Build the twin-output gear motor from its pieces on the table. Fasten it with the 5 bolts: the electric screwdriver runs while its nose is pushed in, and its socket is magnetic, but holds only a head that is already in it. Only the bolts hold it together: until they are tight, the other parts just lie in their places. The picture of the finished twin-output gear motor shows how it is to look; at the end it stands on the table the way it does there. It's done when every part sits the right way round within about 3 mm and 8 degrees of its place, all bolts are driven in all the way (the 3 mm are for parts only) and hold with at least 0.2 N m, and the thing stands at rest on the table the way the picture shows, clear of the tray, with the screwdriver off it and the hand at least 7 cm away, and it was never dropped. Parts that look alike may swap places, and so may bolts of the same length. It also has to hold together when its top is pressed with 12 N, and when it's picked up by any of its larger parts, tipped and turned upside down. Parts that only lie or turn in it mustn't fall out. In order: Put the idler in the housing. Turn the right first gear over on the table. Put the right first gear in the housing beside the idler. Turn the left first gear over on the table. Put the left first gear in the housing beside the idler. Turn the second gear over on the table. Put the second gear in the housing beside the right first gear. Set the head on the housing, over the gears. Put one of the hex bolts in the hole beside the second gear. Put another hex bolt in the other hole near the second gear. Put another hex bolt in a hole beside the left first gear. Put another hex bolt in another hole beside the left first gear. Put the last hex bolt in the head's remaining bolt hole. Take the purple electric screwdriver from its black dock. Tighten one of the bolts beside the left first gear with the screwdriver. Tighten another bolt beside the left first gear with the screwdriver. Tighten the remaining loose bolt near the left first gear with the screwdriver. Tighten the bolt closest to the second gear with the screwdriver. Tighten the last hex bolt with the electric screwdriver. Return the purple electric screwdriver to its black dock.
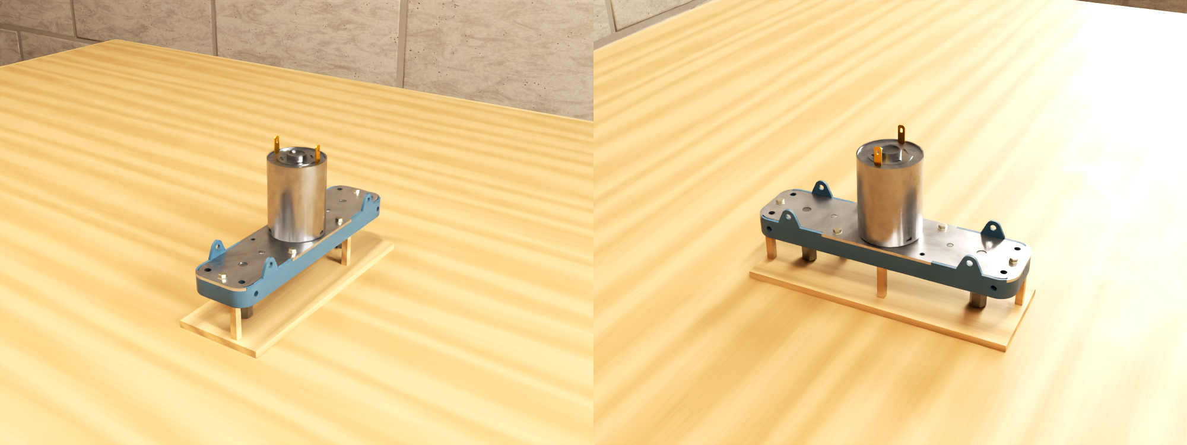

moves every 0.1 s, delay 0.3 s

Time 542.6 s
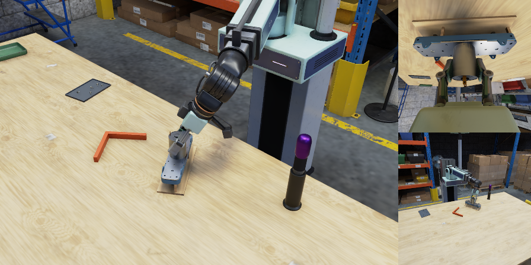C536 R486661464449586509483500401047e523608483

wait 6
R501498500
R501500500
R501502500
R501503500
hold
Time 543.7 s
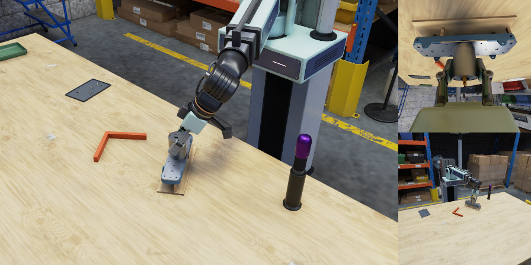C536 R486662464449586509483500401047e523608483

hold
R500502500
hold
hold
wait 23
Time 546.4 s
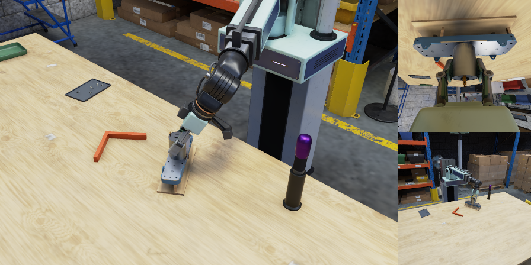C536 R486662464449585509483500401047e523609483

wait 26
R500504500
R500506500
R500508500
R500509500
hold
hold
hold
hold
hold
R500510500
hold
R500509500
hold
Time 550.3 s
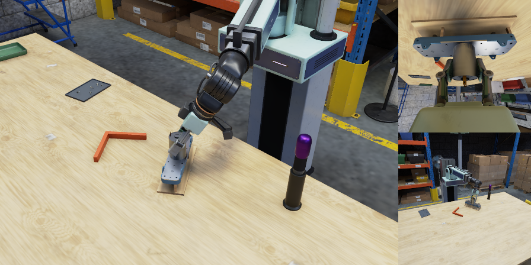C536 R486662465448585509483500401047e524609482

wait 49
R500510500501500499500
R500510499503500498500
hold
hold
hold
hold
hold
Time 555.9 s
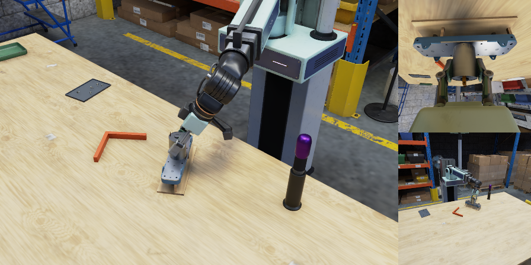C536 R486662464448585510483501401047e524609482

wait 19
R500509500498500499500
R500510501496500499500
hold
hold
R500509500500501499500
hold
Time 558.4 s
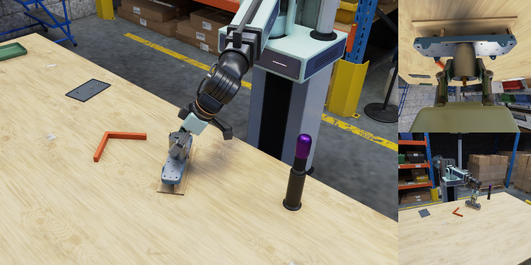C536 R486662465448585509483500401047e524609483

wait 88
R500508500
R501506500501501501500
R501505500
R501504500501501501500
R501504500501501500500
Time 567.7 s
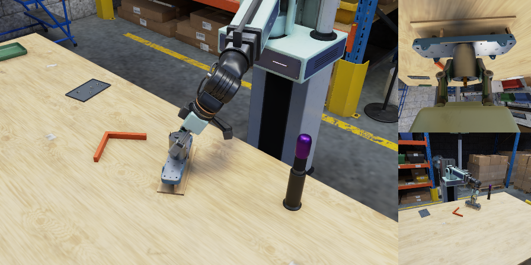C536 R486662465448585507484498401047e524609483

hold
hold
hold
hold
hold
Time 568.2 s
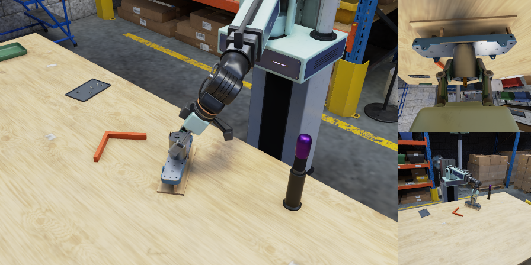C536 R486662465446584508483498401047e525610483

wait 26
R501504500501501497500
R500503500501501495500
R500504500502501494500
hold
hold
R500503500
hold
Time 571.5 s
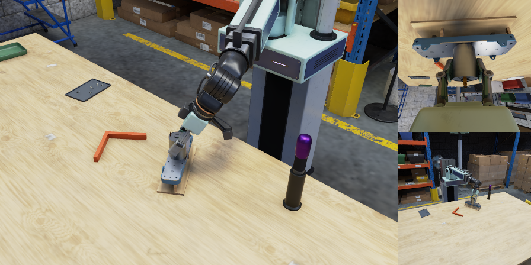C536 R486662465449586508483499401047e523609483

hold
hold
R500503500501501499500
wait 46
R499504500
hold
R499503500
hold
hold
hold
hold
hold
hold
hold
hold
hold
hold
hold
hold
hold
hold
hold
hold
hold
hold
hold
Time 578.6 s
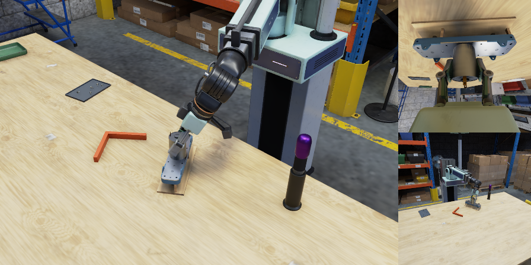C536 R486662465450586508483499401047e523609483

hold
hold
hold
hold
hold
hold
hold
hold
hold
hold
R500504500
R501503500
hold
R501504500
hold
hold
R501503500
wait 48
R501503501499501499500
hold
R500503501498501499500
hold
hold
hold
R501503501499501500500
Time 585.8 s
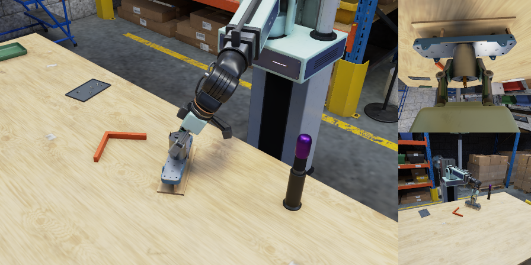C536 R486662465450586508483499401047e523609483

hold
hold
hold
hold
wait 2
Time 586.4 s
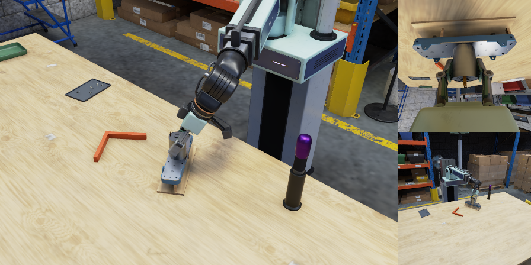C536 R486662465450586508483499401047e523609483

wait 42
R500505501499501499525
R500504501
hold
R500499500
R500499500
hold
hold
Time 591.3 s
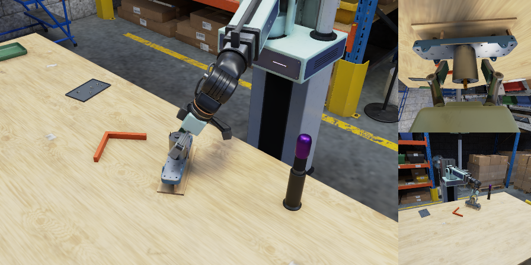C536 R486663465451587508482499402072e522609483

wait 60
R501498500
R502494500
R504488500
R506481499
R508474499
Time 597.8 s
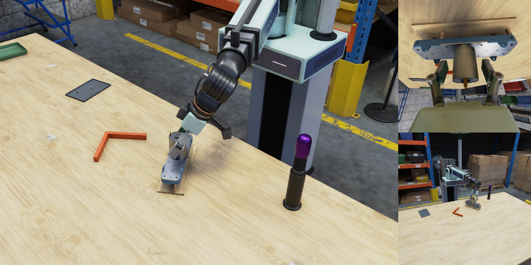C536 R486663465451587508482498402072e522609484

R510467498
R507463500500500500503
R502461504499500498503
R492467513499501495493
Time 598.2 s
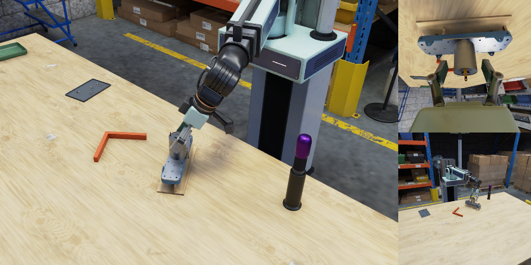C536 R488657465451587508482498402072e524604484

R481476524498502491500
R471489534498503487497
R464501542497503484500
R459510547497504484495
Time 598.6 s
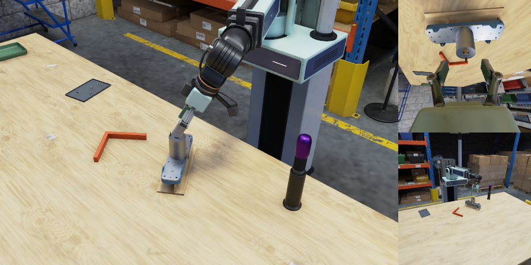C536 R489644466453588507482498402065e524594485

R456514550497504484500
R455515551497504486495
R455514551497504488500
R455514552497504490495
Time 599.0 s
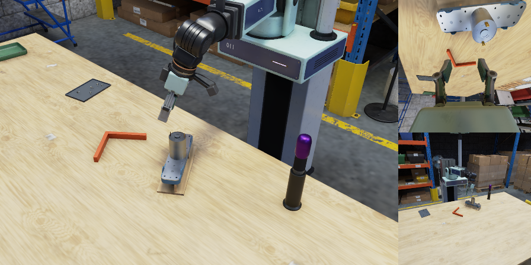C536 R478643479468595505478498402057e509589497

R454514552498504491500
R453514553499504493494
R453514553499504494500
R454513552499504495495
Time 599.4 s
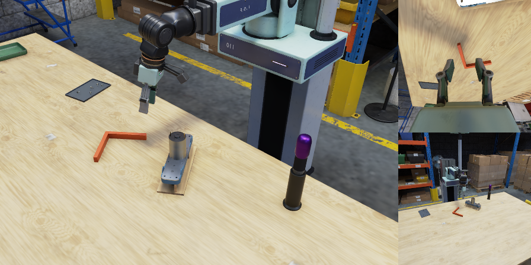C536 R462648496484599502473498404047e489592512

R454514550499504495500
R454514549499504495495
R454514548499504495500
R454514549499504496494
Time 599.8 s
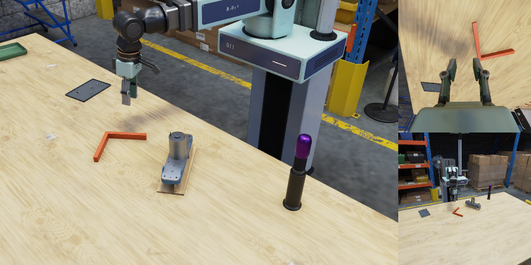C536 R446653514492600501469498405037e472595527

R454514549499504496500
R454513550499504495500
R455512550499503495500
R455513550498503494500
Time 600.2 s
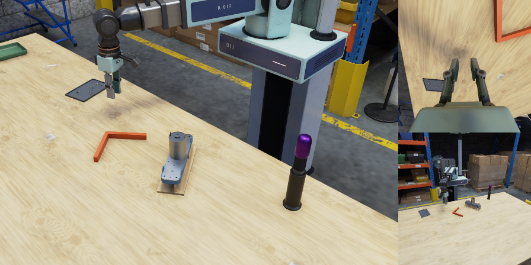C536 R431658531498600499464498407027e455599540

R455514550498504494500
R455516550498504493503
R455516551497504491503
R456516551496504490503
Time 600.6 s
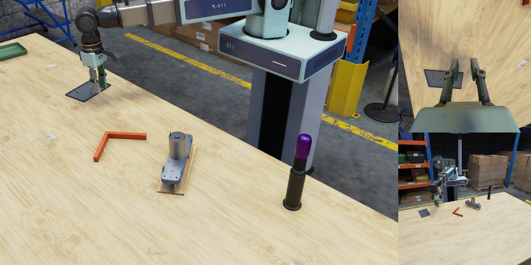C536 R415662548505600497461499408026e437603555

R455514551495504488496
R457513549494504488500
R460512546494503488500
R467511539495503489500
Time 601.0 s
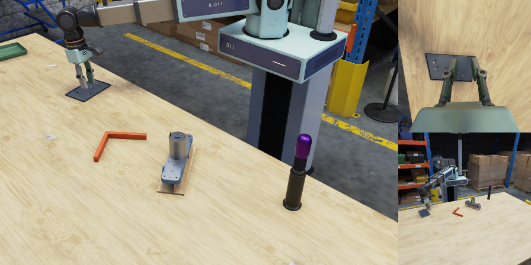C536 R400667566514599492456499410030e417608571

R476509529496502491500
R485505519497501494500
hold
R497501504
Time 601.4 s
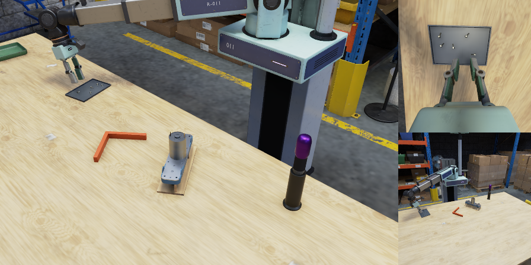C536 R387672582527595484452499412024e396614589

hold
hold
hold
hold
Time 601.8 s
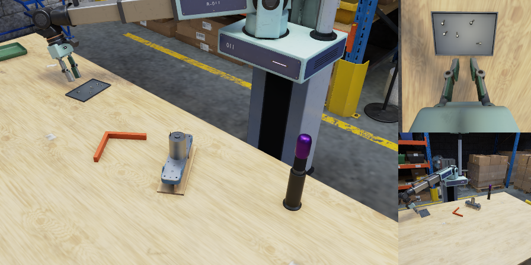C536 R383673587532593481452499412024e389616594

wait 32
R501500499500501499500
R503499498499504498500
R506499495497508495500
R511500491494514491500
R515500488491519488500
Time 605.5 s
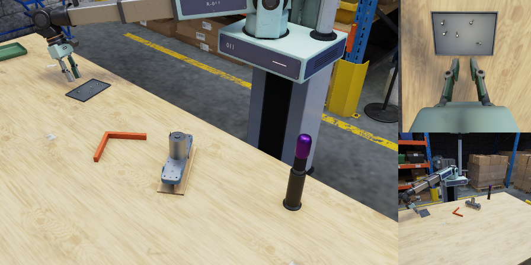C536 R383673587532593481451500413024e389617594

R519500485488523486500
R521499484486526485500
R522499483484527485500
R522498483483527486500
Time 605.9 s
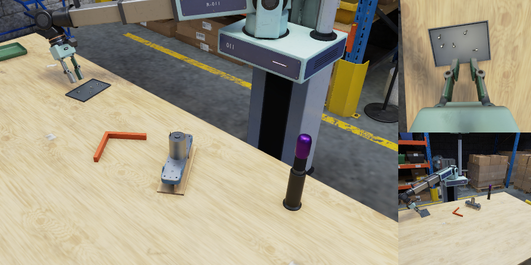C536 R387673583537587469437499422024e389619597

R522499483482527488500
R520501484483525490500
R517504486485522492500
R512507489488517494500
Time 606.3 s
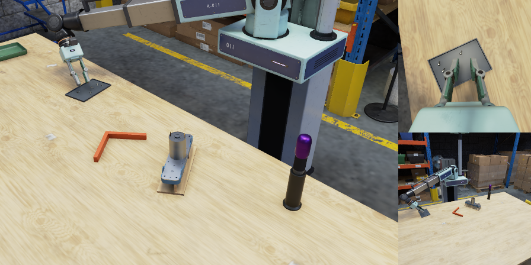C536 R394673578537573442416499446024e396625605

R507508493492511496500
R504508497
hold
hold
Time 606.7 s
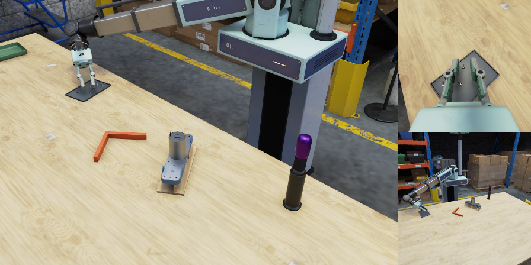C536 R400674573525557422405500469024e409635611

hold
hold
hold
hold
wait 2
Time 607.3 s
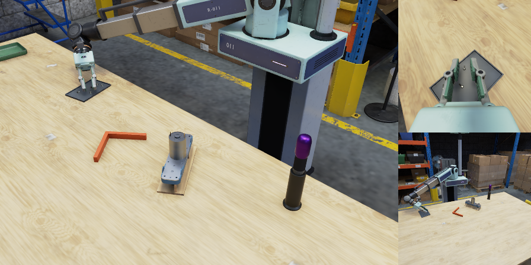C536 R400676572525556421404500471024e410637612

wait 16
R500501500500500500497
R500502500
R500504500500500501494
R501504500
R501505501500500500495
R501504501500500500500
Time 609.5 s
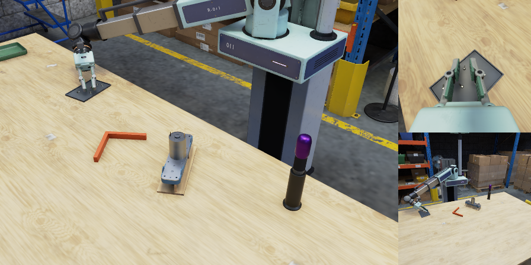C536 R400676572524556421404500471017e410637612

R500504500
R500504500
hold
R500503500
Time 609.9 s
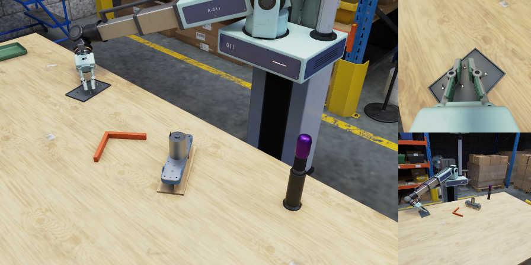C536 R400678573524556421404500471014e410638612

R500502500
R500503500
R500500500
hold
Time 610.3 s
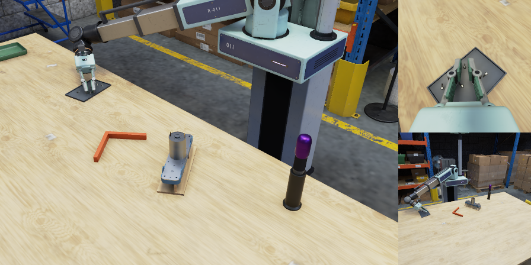C536 R400679573524556421404500471014e410639612

hold
hold
hold
hold
R500500500500500500487
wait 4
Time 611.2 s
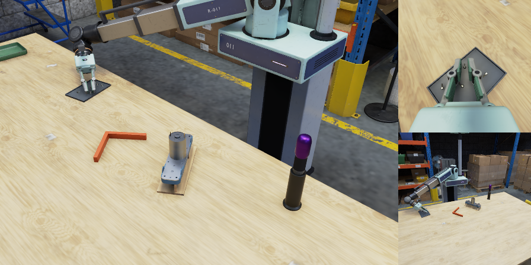C536 R400679573524556421404500471012e410639612

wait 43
R500497500
R500494500
R502486497501499500500
R506478492502498501500
R513471483505497502500
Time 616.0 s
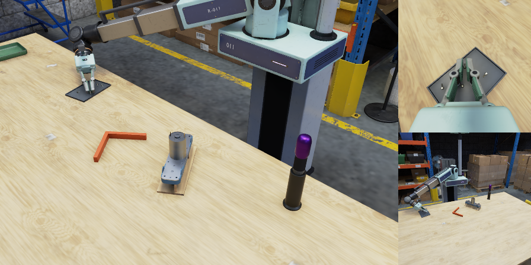C536 R400678573524556421404500471006e410639612

R520466475508495503500
R527464467510493504500
R532463461512492505500
R535463457512491505500
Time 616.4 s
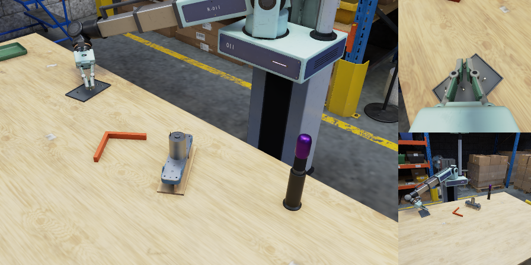C536 R402672570525558423405500469006e411632609

R537463454513491506500
R539465453513491506500
R540468452513491507500
R541471452513490507500
